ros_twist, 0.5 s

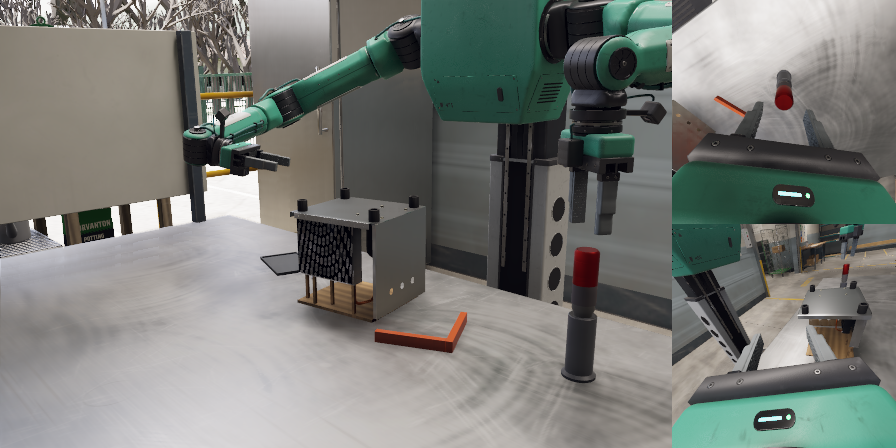R 534 -247 249, -49 85 -17, 87 50 0, 64. L 542 487 236, 0 0 -100, 59 81 0, 60. Camera 1343 864 438, -64 -73 -24, -75 67 -3

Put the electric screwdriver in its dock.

finished: true
